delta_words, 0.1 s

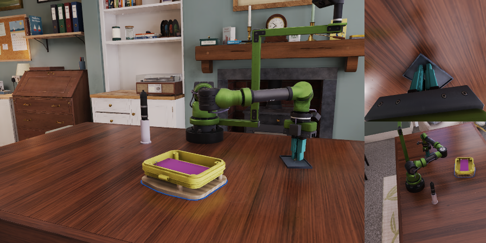R 390 327 959, -4 100 -4, 70 0 -72, 8. Camera 343, 0 20 98, 100 2 0

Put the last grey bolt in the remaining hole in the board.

R up 4 close 2
